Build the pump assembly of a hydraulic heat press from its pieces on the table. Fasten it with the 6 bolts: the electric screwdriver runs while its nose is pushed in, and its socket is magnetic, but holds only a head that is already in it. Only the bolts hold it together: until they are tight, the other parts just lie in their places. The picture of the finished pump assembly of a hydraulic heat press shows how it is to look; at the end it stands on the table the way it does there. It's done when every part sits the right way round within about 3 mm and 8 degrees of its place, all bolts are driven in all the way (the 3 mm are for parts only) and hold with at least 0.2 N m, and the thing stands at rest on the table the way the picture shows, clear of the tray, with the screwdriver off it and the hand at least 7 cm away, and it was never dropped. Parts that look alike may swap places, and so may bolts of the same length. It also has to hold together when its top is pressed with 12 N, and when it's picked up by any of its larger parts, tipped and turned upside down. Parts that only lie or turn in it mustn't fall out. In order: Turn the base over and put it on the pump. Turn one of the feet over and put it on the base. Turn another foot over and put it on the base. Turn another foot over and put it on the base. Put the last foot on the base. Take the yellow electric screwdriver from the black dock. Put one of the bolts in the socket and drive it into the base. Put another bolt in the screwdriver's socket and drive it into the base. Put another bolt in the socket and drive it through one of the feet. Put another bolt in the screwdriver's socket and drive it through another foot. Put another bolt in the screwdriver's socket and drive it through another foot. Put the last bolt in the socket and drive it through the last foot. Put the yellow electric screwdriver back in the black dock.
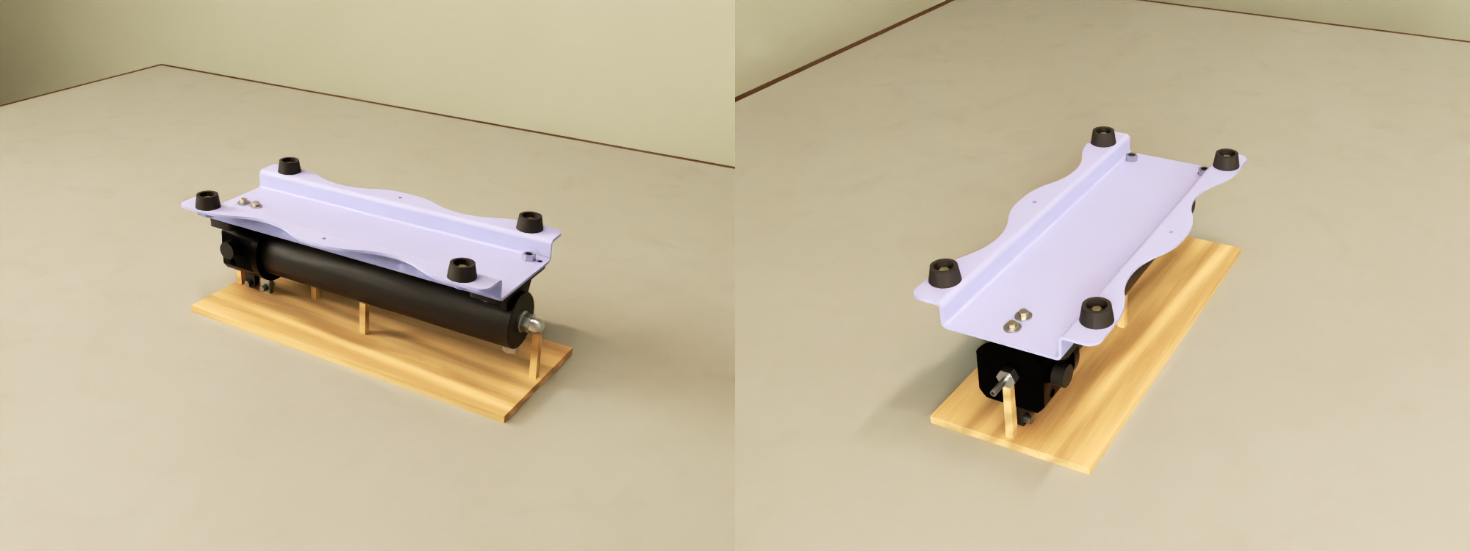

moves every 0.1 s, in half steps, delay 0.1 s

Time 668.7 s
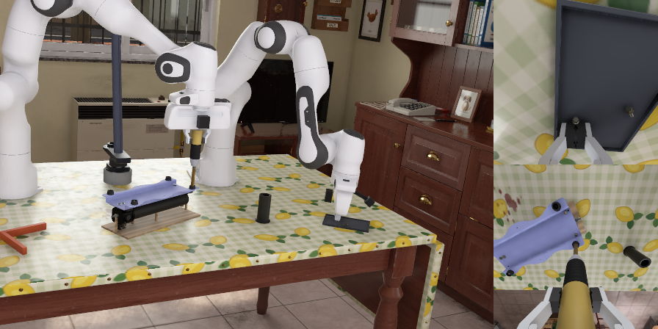C515 R473612704499600500589501545031e363517724 L592672732495600500490500400002e534533772

hold
hold
hold
hold
hold
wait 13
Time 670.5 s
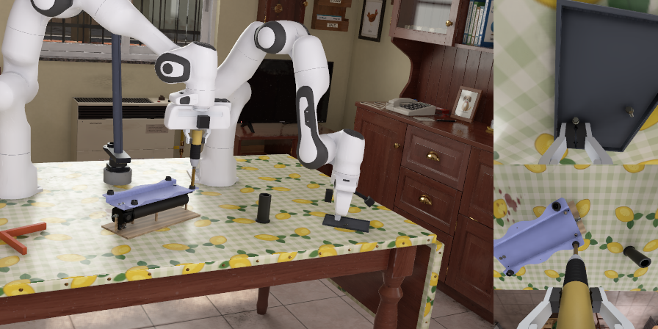C515 R473612704499600500589501545031e363517724 L592672732495600500490500400002e534533772

hold
hold
hold
hold
hold
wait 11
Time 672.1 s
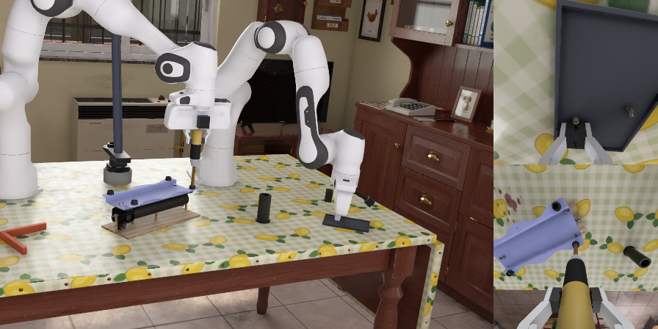C515 R473612704499600500589501545031e363517724 L592672732495600500490500400002e534533772

hold
hold
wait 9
R497504501 L497490501500498500500
R499494502 L496474500499494502500
R499486502 L493460496496480507500
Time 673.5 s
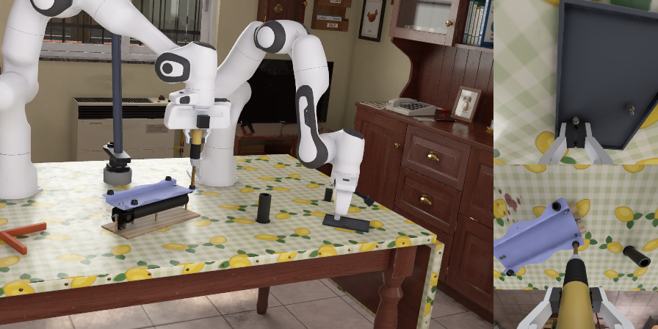C515 R473612704499600500589501545031e363517724 L591671732495600500491500400002e534532773

R499480502 L487458496496464513500
R505464503 L479456494496452518500
R513456504 L473456491496448521500
R530448511 L466458492497448523500
R551438519 L462462492499448524500
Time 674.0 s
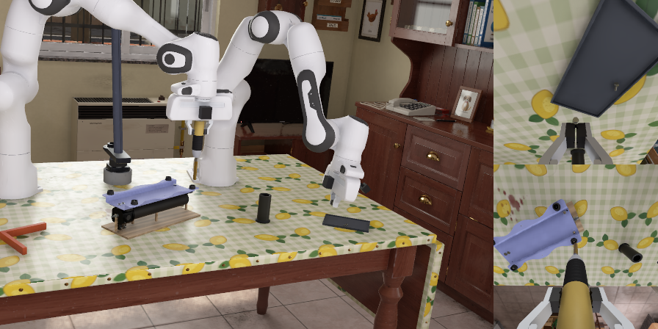C515 R475604705499600499589501545031e362516724 L586660730483598492530498405002e529525778

R567434527 L459466493501448525500
R575438529 L457470492503450526500
R578458528501500498500 L455472491504450527500
R574480526 L451476491507450526500
R549506518 L449478490509452527500
